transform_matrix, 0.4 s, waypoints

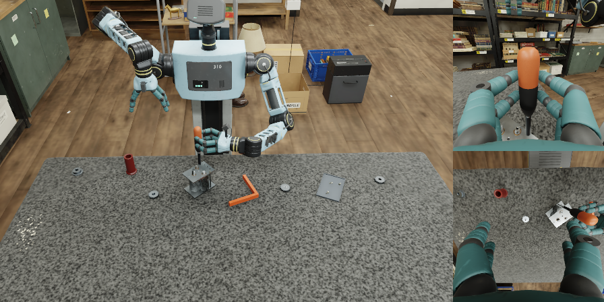R 388 -223 381, 0 0 -100, 0 100 0, 112, tips 19 -66 131, 19 66 131, -19 66 131, -19 -66 131. L 402 -41 230, -26 -97 -1, -97 26 -1, 24, tips 19 20 130, 19 -20 130, -19 -20 130, -19 20 131. Base. Camera 1596 50 1146, -77 1 -63, 2 100 0
right matrix: -1.000 0.002 -0.002 0.388 0.002 1.000 0.004 -0.223 0.002 0.004 -1.000 0.381; gripper: 0.112; thumb: 0.019 -0.066 0.131; index: 0.019 0.066 0.131; middle: -0.019 0.066 0.131; ring: -0.019 -0.066 0.131
left matrix: -0.008 -0.966 -0.260 0.402 -0.010 0.260 -0.965 -0.041 1.000 -0.005 -0.012 0.230; gripper: 0.024; thumb: 0.019 0.020 0.130; index: 0.019 -0.020 0.130; middle: -0.019 -0.020 0.130; ring: -0.019 0.020 0.131
base: 0.000 0.000 0.000

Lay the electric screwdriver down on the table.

right matrix: -1.000 0.002 -0.003 0.389 0.002 1.000 0.004 -0.224 0.003 0.004 -1.000 0.381
left matrix: -0.018 -0.966 -0.257 0.404 -0.021 0.257 -0.966 -0.041 1.000 -0.012 -0.025 0.236; gripper: 0.009; thumb: 0.018 -0.004 0.119; index: 0.019 0.014 0.112; middle: -0.019 0.015 0.112; ring: -0.019 -0.015 0.110
